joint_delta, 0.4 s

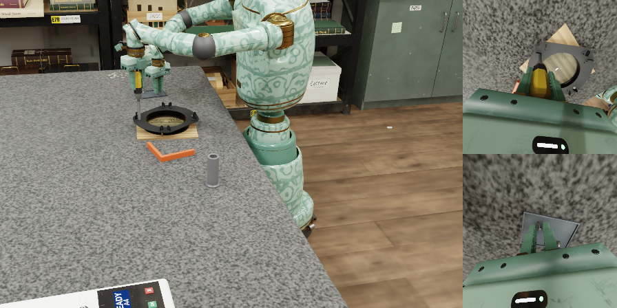R joints 71 43 -83 102 97 -99 -34, 470 -204 25, 0 0 -100, 83 56 0, 15. L joints 97 19 -86 68 123 -112 23, 596 122 182, 0 0 -100, -88 -47 0, 29. Torso joints 279. Base. Camera 816 2150 975, -25 -84 -47, -96 27 4

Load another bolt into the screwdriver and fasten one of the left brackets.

R500499500498501500499500 L494501501499492507496490
